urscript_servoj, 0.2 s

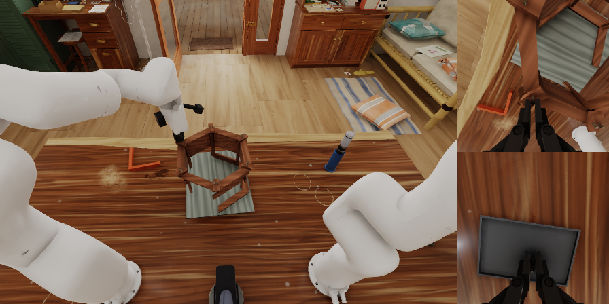R joints -69 16 1 131 7 43 -160, 223 -704 30, 1 20 -98, 100 -7 0, 8. L joints 25 -2 -3 120 0 62 -38, 485 158 222, 0 0 -100, -87 -50 0, 6. Camera -83 -3 804, 64 -2 -77, -4 -100 0
servoj([-1.2091, 0.2835, 0.0148, 2.2944, 0.1183, 0.7493, -2.7923]) # right
rq_move(232) # right
servoj([0.4432, -0.0280, -0.0575, 2.0923, -0.0020, 1.0773, -0.6585]) # left
rq_move(238) # left

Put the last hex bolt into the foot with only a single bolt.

servoj([-1.2097, 0.2885, 0.0139, 2.2944, 0.1181, 0.7463, -2.7917]) # right
rq_move(247) # right
servoj([0.4433, -0.0280, -0.0573, 2.0915, -0.0031, 1.0782, -0.6577]) # left
rq_move(255) # left
